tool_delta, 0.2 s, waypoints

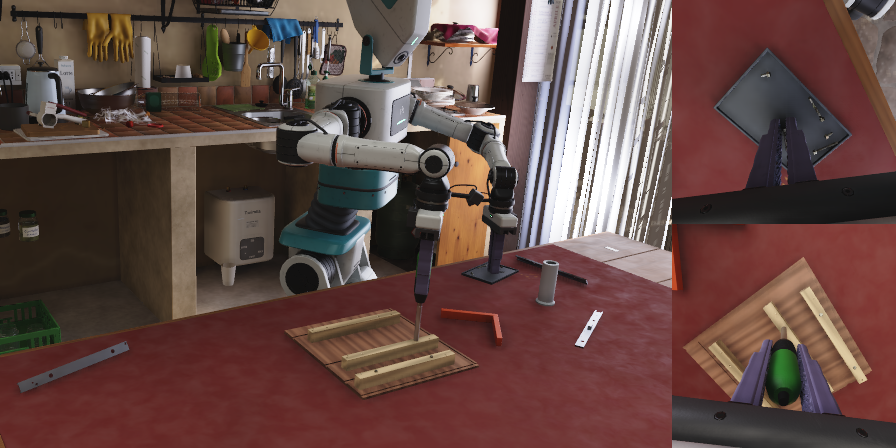R 207 544 1382, -2 100 0, -20 -1 -98, 30. L 476 686 1894, 1 100 0, -19 0 98, 7. Base. Camera 702, 2 29 96, 100 -5 0

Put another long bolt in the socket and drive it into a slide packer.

R500500505500501500470 L500500500501501499500 B499500500
